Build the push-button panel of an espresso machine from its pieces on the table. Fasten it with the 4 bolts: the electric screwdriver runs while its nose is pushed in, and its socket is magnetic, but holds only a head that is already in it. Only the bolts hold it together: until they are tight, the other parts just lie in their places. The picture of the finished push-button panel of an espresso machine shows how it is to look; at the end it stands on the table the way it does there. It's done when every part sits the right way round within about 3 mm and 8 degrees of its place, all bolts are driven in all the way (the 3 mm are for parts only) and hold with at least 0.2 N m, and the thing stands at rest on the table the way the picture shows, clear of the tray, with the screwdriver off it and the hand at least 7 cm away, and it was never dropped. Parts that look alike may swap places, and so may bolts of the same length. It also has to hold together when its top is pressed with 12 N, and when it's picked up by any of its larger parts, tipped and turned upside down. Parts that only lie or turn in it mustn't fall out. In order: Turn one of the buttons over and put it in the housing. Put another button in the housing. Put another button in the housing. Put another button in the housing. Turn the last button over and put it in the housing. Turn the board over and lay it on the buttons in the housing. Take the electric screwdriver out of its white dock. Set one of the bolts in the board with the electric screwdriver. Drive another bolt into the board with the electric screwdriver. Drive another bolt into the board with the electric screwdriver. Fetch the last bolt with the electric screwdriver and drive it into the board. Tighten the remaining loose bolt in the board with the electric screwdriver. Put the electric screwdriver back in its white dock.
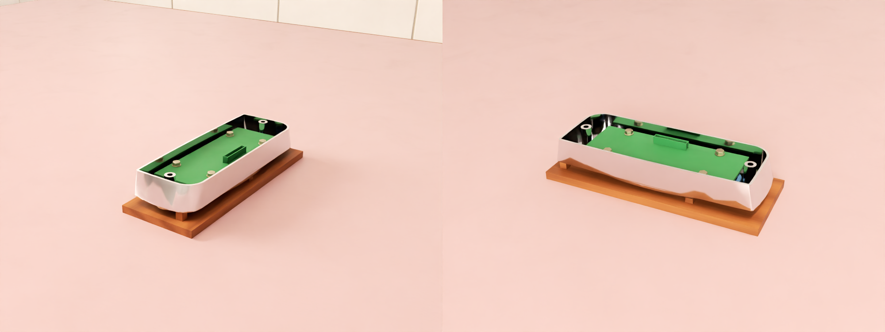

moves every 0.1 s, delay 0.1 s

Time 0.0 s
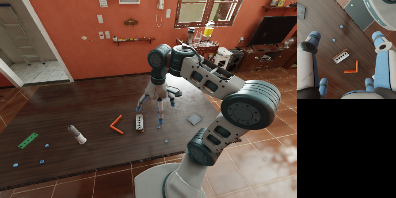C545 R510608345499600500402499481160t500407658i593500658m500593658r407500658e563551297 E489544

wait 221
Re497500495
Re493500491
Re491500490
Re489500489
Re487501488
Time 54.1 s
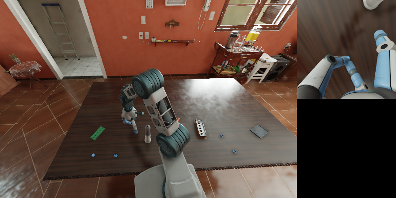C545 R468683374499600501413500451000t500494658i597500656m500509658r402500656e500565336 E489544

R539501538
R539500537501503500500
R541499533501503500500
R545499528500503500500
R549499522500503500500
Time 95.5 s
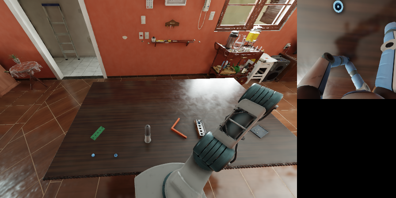C545 R642697354501600500420501560000t500491656i614500646m500509655r388500648e606575326 E489544

Rt500507496i493500505m500489494r507500504
Ri493500505r507500504
Ri493500504r507500504
Ri494500503r505500503
Ri496500502r505500503
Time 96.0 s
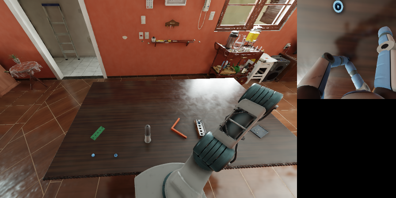C545 R642697354501600500420501560000t500491656i604500653m500509655r397500653e606575326 E489544

Ri495500502r505500503
Ri495500503
hold
hold
Ri499500500
hold
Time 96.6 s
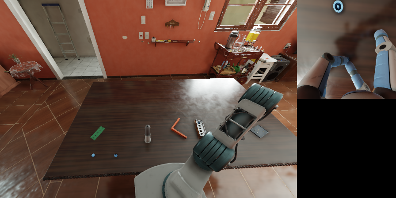C545 R642697354501600500420501560000t500491656i598500656m500509655r402500656e606575326 E489544

hold
R499498500t500505497m500491495
R498489500m500492496
R493480500500499500500t500504498m500493496
R482474500500498501500
R470473501500497501500m500494496
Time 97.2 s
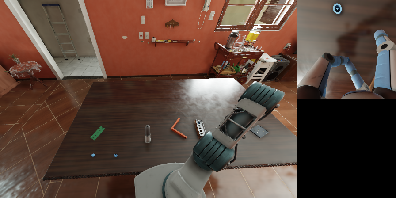C545 R639690354501600501419500559000t500491656i598500656m500509655r402500656e601570324 E489544

R461477503500496500500t500503499m500494497
R457484503500495500500m500495497
R456493503499495500500
R457500503499495501500
R459506503500496501500
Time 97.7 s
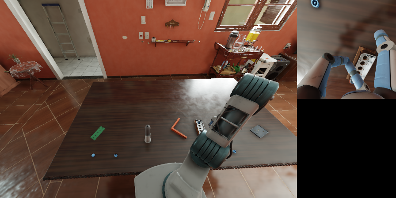C545 R619683355501600501415501553000t500491656i598500656m500509655r402500656e588562322 E489544

R463509503500496501500
R471510502
R481508501499498500500
R491504500
hold
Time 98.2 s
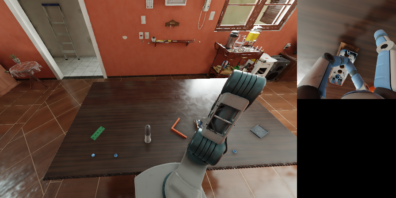C545 R604687356501600500412501548000t500491656i598500656m500509655r402500656e580560326 E489544

hold
hold
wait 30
R500503500
R500511500
R501516500501500500500
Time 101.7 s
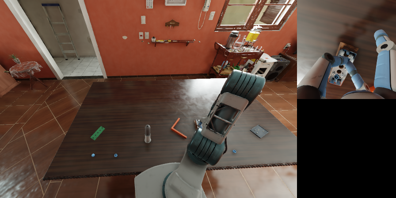C545 R604688356501600500412500548000t500491656i598500656m500509655r402500656e580561327 E489544

R500515500
R500510499
R501507500500500500500
R501506500
hold
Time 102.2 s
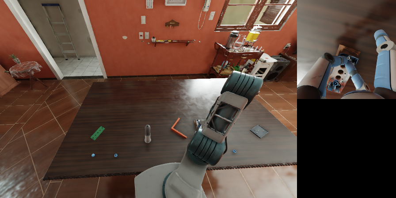C545 R604694356501600501412500548000t500491656i598500656m500508655r402500656e584564331 E489544

hold
hold
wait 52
Rt500502499i506500497m500498500r494500497
Rt500499500i515500492m500503502r485500491
R501501500t500496501i520500488m500506503r479500487
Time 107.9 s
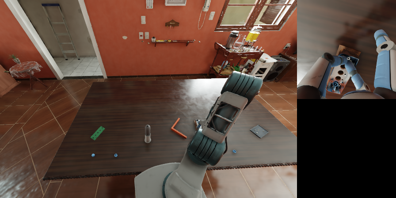C545 R604694356500600501412500548000t500490657i600500654m500508655r400500655e584564331 E489544

R501500500t500496501i518500488m500507503r485500490
R501497500t500496501i514500489m500508503r486500489
R500494500t500493501i507500494m500513504
R502486497500501500500t500493501i505500496m500513504
R507479494500502500500t500496500m500506501
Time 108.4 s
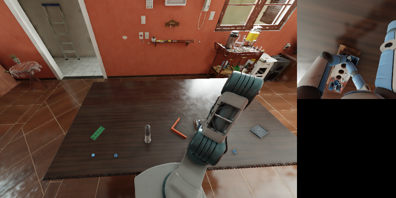C545 R604693356500600501412500548010t500485657i622500640m500514657r379500640e584564330 E489544

R521478486500505500500t500499500m500500499
R533483479500509500500t500501500
R541489474500512500500
R542494473500512500500
R542498473500512500500m500499500
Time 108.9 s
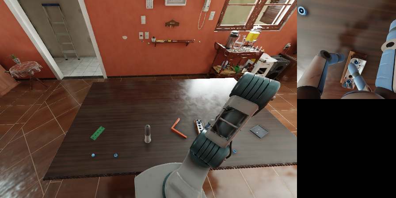C545 R617684348501600501419500558018t500482658i624500638m500519657r376500638e586559319 E489544

R544500473500513500500
R544502472500513500500
R543503471500512500500
R540506473500511500500
R536508477500511500500
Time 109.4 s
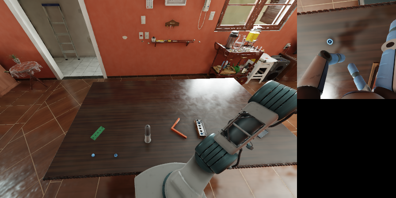C545 R640684333500600501434500575017t500482658i624500638m500518657r376500638e600562310 E489544

R529509482500509499500
R521509486500506499500
R511506492500503499500
R504502498
hold
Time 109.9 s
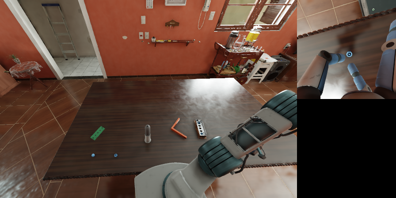C545 R653688324500600501445499584017t500482658i624500638m500518657r376500638e610568306 E489544

hold
hold
hold
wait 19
R498504500
R494511500
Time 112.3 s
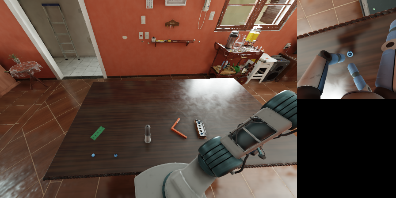C545 R653688324501600501445500583017t500482658i624500638m500518657r376500638e610567306 E489544

R493516500
R494517500
R496515500
R498509500
R499504500
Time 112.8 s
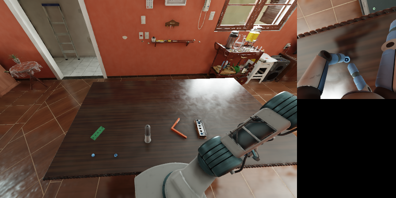C545 R650696324501600501445500583017t500482658i624500638m500518657r376500638e613571308 E489544

R499502500
R500502500
R500501500
hold
Rt500506500m500495500
hold
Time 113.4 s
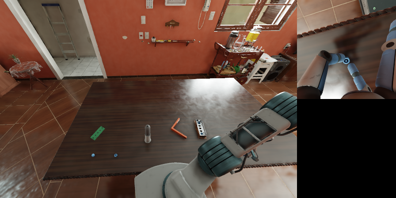C545 R650697324501600501445500583017t500482658i624500638m500518657r376500638e613571308 E489544

Rt500506500m500495500
Rt500504500m500495500
Rt500504497m500495497r501500501
Rt500507496i497500502m500490495r505500504
Rt500508496i495500505m500490494r507500506
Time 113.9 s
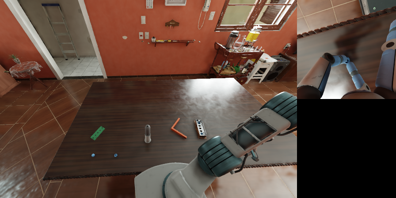C545 R650697324501600501445500583002t500490657i624500638m500511657r377500639e613571308 E489544

Ri493500506m500491496r507500506
Rt500506497i493500505m500490495r507500505
Rt500507497i493500505m500489495r507500505
Rt500508496i493500505m500488493r507500505
Ri493500505m500487493r507500505
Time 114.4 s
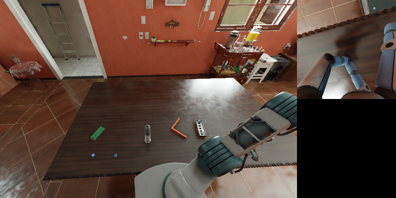C545 R650697324501600501445500583000t500492656i615500645m500510656r386500646e613571308 E489544

Ri493500505r507500505
Ri493500505r507500504
Ri493500504r506500503
Rr504500502
Ri498500501r505500502
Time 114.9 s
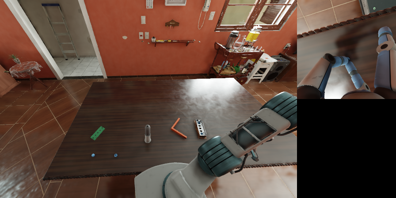C545 R650697324501600501445500583000t500492656i605500652m500509656r396500653e613571308 E489544

Ri497500501r505500502
Ri496500502
hold
Ri496500502r501500501
hold
hold
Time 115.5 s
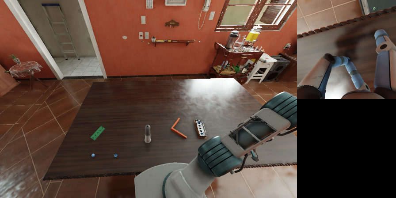C545 R650697324501600501445500583000t500492656i598500656m500509656r402500656e613571308 E489544

hold
R499496501t500507496m500489493
R497484503500501500500t500506496m500490494
R491473508t500506497m500491495
R481469517499502500500t500505497
R471473525499503501500m500492496
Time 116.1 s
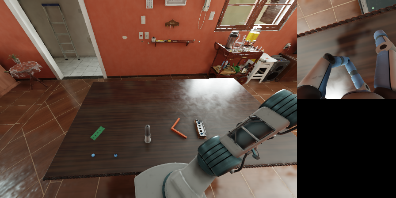C545 R649691326501600501446500584000t500492656i597500656m500509656r403500656e609567308 E489544

R464483532500503501500
R461491534500503500500t500505498
R459496534500503500500
R458499534500504501500t500504498m500493496
R457502534500504501500
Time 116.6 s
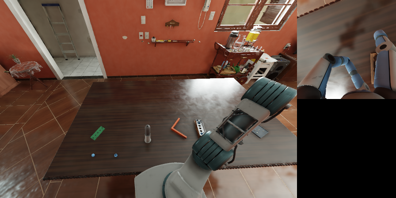C545 R630682342501600501451500587000t500492657i597500656m500509656r403500656e592561315 E489544

R458505534500503500500
R461509532500503500500
R467511528500503501500
R475510522500502501500
R483507514
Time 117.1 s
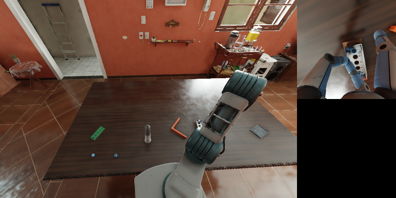C545 R609686359501600500457500590000t500492656i597500656m500509656r403500656e581562327 E489544

R492503507
hold
hold
hold
hold
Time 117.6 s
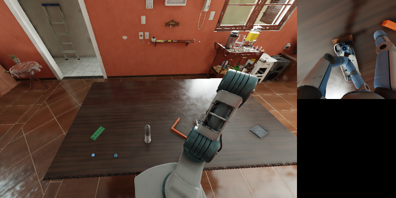C545 R605688363500600501457500590000t500492656i597500656m500509656r403500656e579563331 E489544

hold
hold
hold
hold
hold
hold
hold
hold
R500500500500501500500
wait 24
R500504499
R500511499
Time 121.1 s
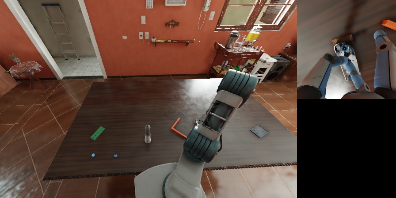C545 R605688362500600501458499591000t500492656i597500656m500509656r403500656e580563331 E489544

R500514499
R500512500
R500509501
R499508501
R499507501
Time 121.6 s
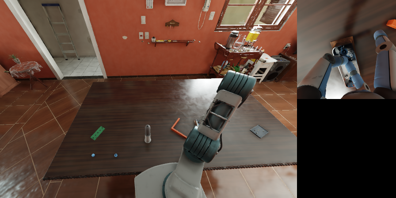C545 R605693362500600501458499591000t500492657i597500656m500509656r403500656e582566334 E489544

hold
R500506501500499500500
hold
R500506501500500500500
hold
hold
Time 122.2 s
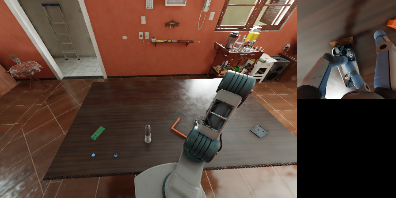C545 R605693363501600501457499591000t500491657i597500656m500509655r403500656e582566335 E489544

hold
R501504501
R501502501
R501500501
R500499500
R500501500
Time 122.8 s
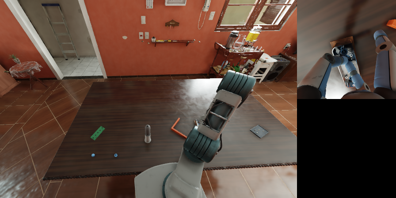C545 R605693362501600501457499590000t500492656i597500656m500509656r403500656e582565334 E489544

R500502500
R500503500
R500504500
R500505499
R500506499
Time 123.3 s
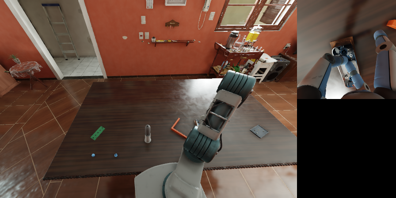C545 R605693362501600501457499590000t500491657i597500656m500509655r403500656e582565334 E489544

hold
R501506500
hold
hold
hold
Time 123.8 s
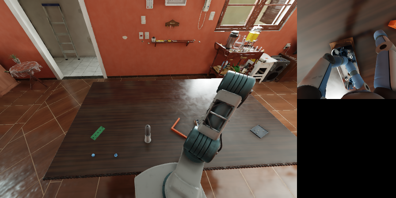C545 R605695362500600501457499591000t500492656i597500656m500509656r403500656e583566335 E489544

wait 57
Rt500502499i505500497m500495498r495500497
Rt500498500i515500491m500500499r485500491
Rt500495501i520500488m500504501r481500488
Rt500494501i518500488m500505501r481500487
Rt500493502i513500490m500505502r485500489
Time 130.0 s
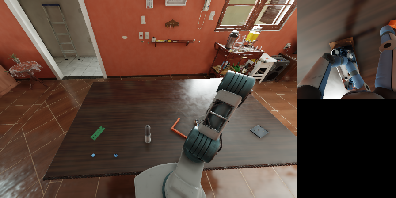C545 R604695362500600501457499590000t500491656i613500647m500510656r388500647e583566335 E489544

Rt500493503i509500492m500505503
R501499499t500493503m500506503
Rt500492503
R502497499m500505502
R502493499t500490503m500508502
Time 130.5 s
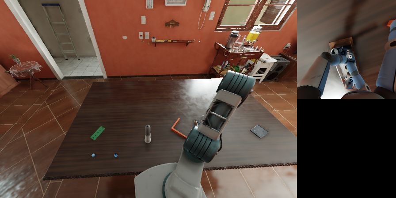C545 R604694362500600501457499590011t500486657i624500638m500515658r376500638e582566334 E489544

R499485500t500490502m500505500
R494478503500499500500m500501499
R480477508500497500500t500500499
R467480514500496500500t500505498
R457486518499495500500
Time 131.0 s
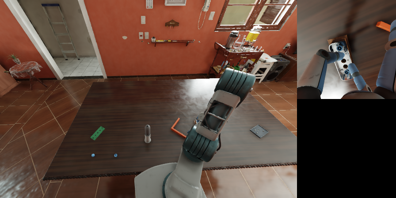C545 R599685364501600501455499589023t500477659i624500638m500519658r376500638e576561331 E489544

R452493519499494500500
R451497520500494500500
R450497521500494500500t500501500
R450498520500494500500
R451500520500494501500
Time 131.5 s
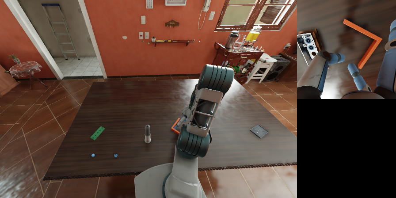C545 R574682375501600501446500584018t500482657i624500638m500519658r376500638e560559334 E489544

R450501520500494501500
R449500519500494500500
R449500517500494500500
R451500517500494500500
R452500518500494501500
